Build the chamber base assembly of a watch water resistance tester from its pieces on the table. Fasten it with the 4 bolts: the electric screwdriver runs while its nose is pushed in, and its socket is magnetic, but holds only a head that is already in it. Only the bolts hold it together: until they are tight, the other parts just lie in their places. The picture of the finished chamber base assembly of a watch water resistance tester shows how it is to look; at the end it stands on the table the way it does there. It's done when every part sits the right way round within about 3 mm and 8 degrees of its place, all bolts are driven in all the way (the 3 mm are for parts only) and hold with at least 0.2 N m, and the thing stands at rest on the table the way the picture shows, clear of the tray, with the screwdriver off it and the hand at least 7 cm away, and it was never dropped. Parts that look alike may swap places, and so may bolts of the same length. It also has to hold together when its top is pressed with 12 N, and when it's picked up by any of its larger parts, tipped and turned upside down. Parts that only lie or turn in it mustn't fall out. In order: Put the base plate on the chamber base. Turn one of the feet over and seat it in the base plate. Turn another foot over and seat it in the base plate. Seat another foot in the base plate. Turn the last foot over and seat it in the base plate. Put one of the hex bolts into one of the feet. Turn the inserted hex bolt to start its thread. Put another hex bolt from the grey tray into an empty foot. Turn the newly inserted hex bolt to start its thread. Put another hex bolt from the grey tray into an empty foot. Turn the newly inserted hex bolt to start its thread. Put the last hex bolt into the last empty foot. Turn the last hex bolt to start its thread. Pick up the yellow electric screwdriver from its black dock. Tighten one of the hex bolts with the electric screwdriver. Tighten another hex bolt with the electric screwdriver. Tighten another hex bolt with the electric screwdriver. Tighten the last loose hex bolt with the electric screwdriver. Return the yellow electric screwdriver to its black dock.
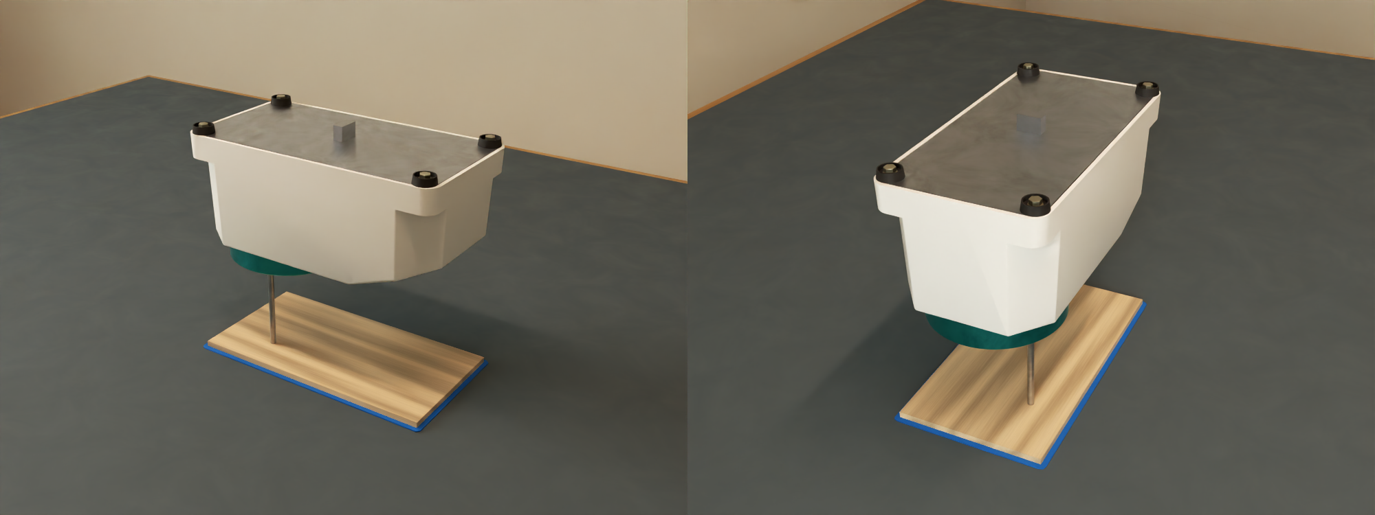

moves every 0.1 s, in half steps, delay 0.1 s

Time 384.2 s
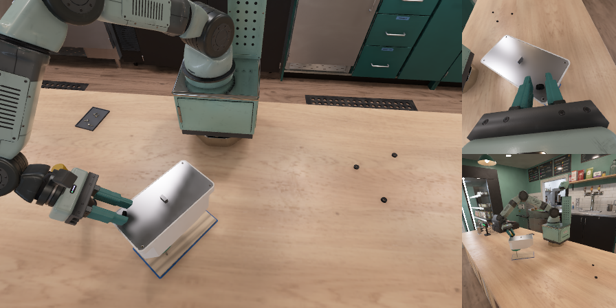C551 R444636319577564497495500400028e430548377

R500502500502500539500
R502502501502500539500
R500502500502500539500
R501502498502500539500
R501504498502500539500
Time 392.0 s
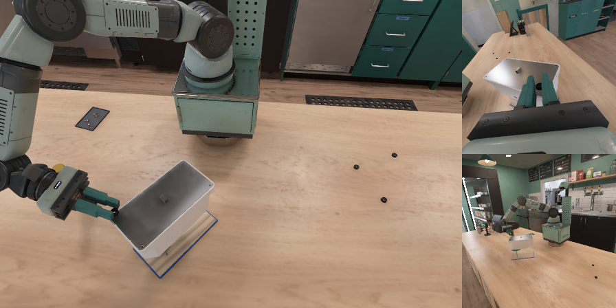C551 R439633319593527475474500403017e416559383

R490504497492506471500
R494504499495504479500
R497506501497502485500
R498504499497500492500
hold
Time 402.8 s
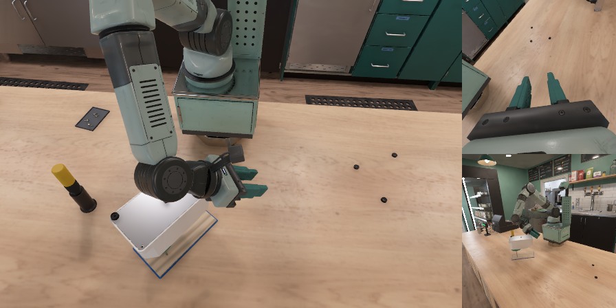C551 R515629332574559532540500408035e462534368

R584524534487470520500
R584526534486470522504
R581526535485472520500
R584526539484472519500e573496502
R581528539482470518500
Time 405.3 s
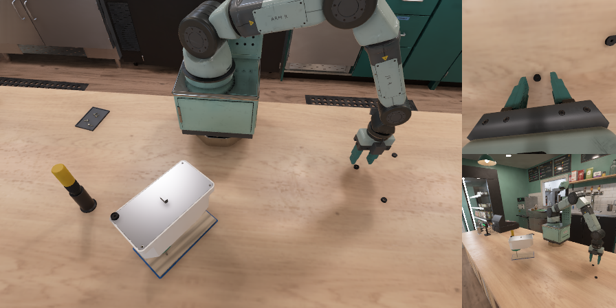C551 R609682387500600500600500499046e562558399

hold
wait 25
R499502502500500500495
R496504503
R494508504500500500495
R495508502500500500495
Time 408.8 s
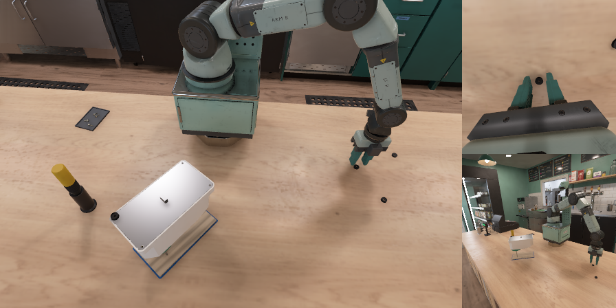C551 R608685388500600500600500500031e562560399

R499512502
R502512501
R501510498500500500503
R501506498
R500504500
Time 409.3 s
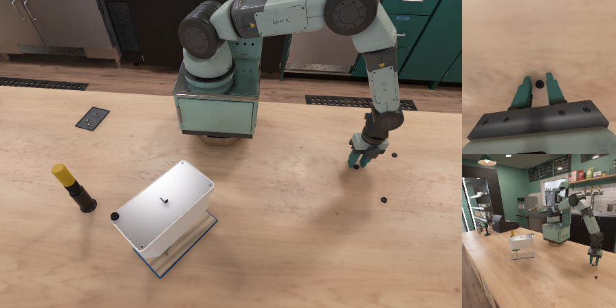C551 R608688388500600500600500500031e563562399

R500504500500500500495
R500504500
R500504500
R500504500500500500505
R500500500
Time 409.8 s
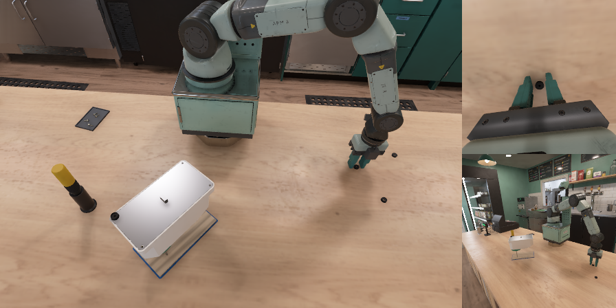C551 R608689388500600500600500500028e564563399

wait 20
R500500500500500500495
hold
R500500500500500500495
R500500500500500500495
hold
R500500500500500500495
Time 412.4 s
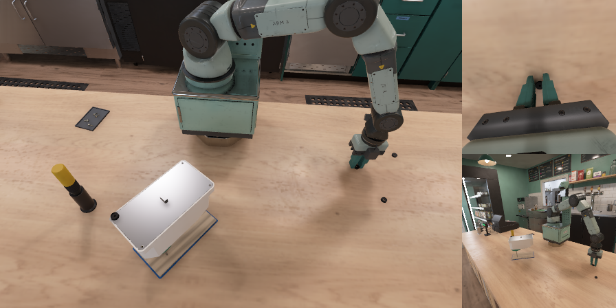C551 R608689388500600500600500500018e564563399

hold
R500500500500500500495
R500500500500500500504
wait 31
R500498500
R499484502
R496466498
R488448489504496500500
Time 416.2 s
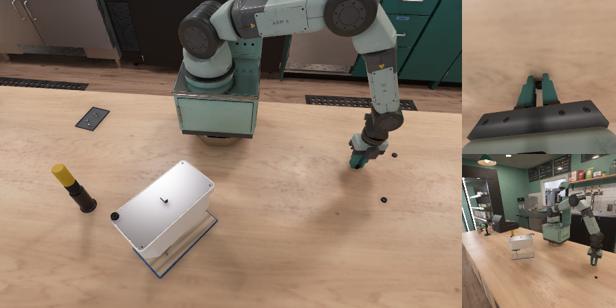C551 R608688388500600500600500500017e563562399

R473436477509490500500
R454434463513486500500
R439438453517484502500
R427444449519482503500
R422452451521480504500
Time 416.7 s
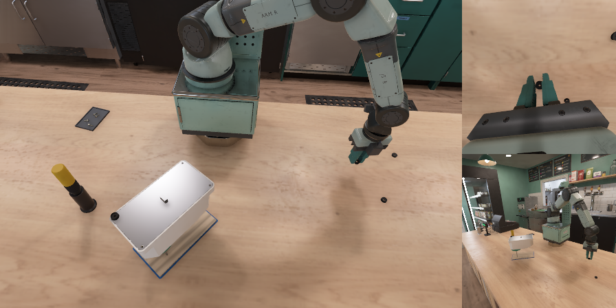C551 R599672380499600509600500509017e550549388

R419454447522478505500
R421458448524478506500
R419458443523476507500
R419460447523474507500
R417460448524474510500
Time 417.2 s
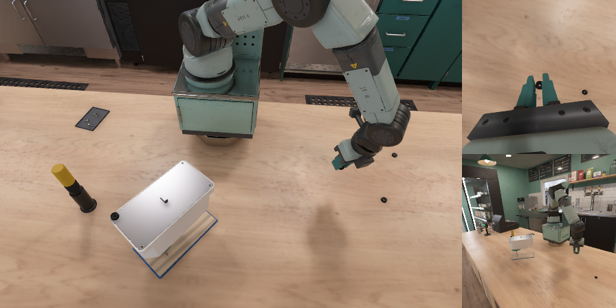C551 R580661368493596526596500527017e531544372

R416462452526474511500
R415462452525474513500
R411462450524474515500
R412464452521474515500
R409464453521472515500
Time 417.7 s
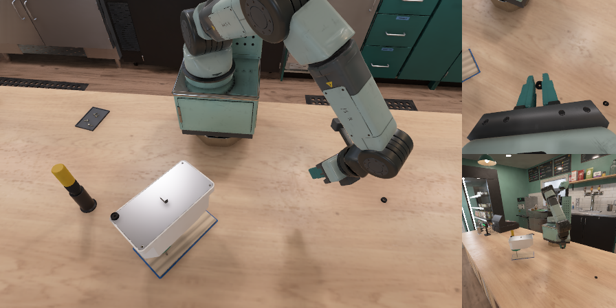C551 R557650354476587543587499549017e519546363

R409466453520472517500
R413470455519474519500
R410472456519472519500e485522481
R410472456519472521500
R409472458518472523500
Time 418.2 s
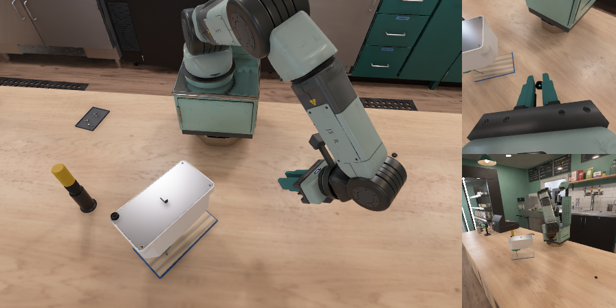C551 R531640341450571550571499571017e513551358

R409472458518472523500
R406472456516472522500
R402472454513474523500
R400472453512474524500
R402474454512472524500
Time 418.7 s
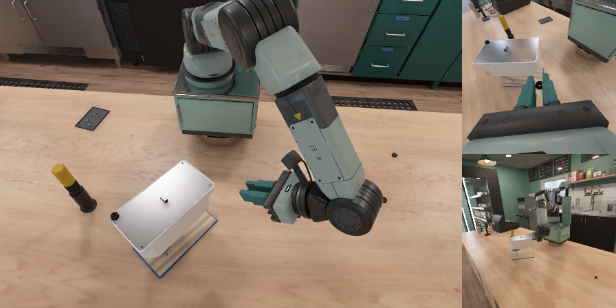C551 R506632329426551544551499586017e510553356

R399476455510472523500e494496499
R401480456507474522500
R397482456507476522500
R395488459505478521500
R394496461504480518500
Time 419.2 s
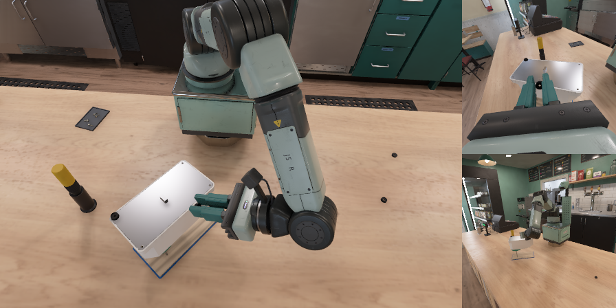C551 R478626317409530529530499595017e506553354

R398502461503480515500
R414518469502484514500
R435534478501486512500
R461538489501490507500
R484532496
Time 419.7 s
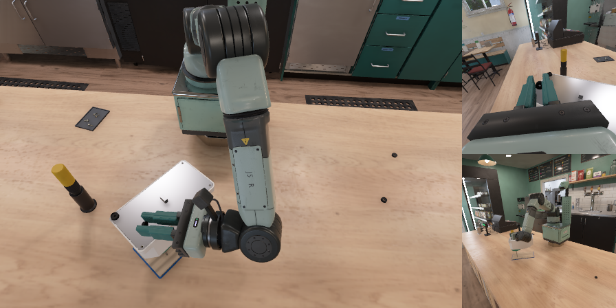C551 R454628308402515516516500599017e500558351

R496522498
R500510500500500500500
hold
hold
hold
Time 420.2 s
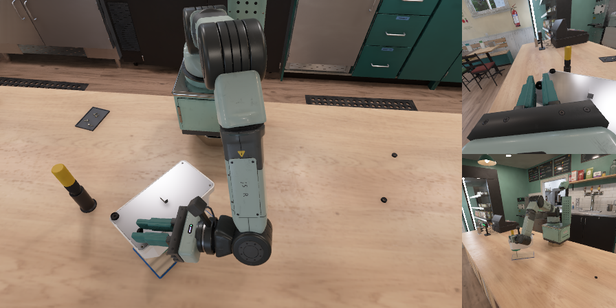C551 R452633307402514514514499599017e500561350

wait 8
R500504500
R500508500
R500510500
R500510500
R498508499
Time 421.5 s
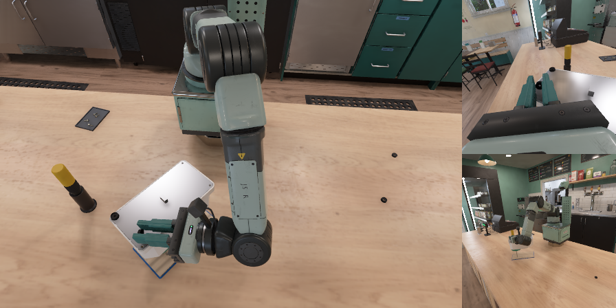C551 R452634307402514514514499599017e500562349

R498506499
R499504502
R499504502
R500504500
R500504500
